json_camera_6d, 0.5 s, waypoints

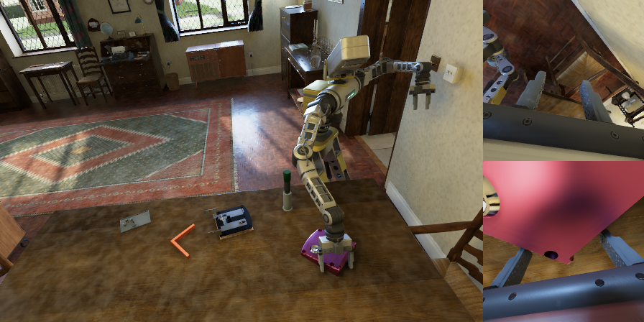R 366 406 1041, 13 97 21, 99 -13 -1, 100. L 984 -293 1478, 7 98 18, 45 13 -89, 52. Base. Camera 987, -11 -82 -57
{"right": {"position": [0.366, 0.406, 1.041], "rotation": [-0.017, -0.213, 0.977, 0.992, -0.126, -0.010], "gripper": 0.100}, "left": {"position": [0.984, -0.293, 1.478], "rotation": [0.892, -0.140, 0.430, 0.447, 0.127, -0.886], "gripper": 0.052}, "base": [0.000, 0.000, 0.000]}

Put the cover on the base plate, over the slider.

{"right": {"position": [0.356, 0.394, 1.069], "rotation": [0.067, -0.258, 0.964, 0.993, -0.076, -0.089], "gripper": 0.100}, "left": {"position": [0.984, -0.293, 1.478], "rotation": [0.892, -0.140, 0.430, 0.447, 0.127, -0.886], "gripper": 0.052}, "base": [0.000, 0.000, 0.000]}
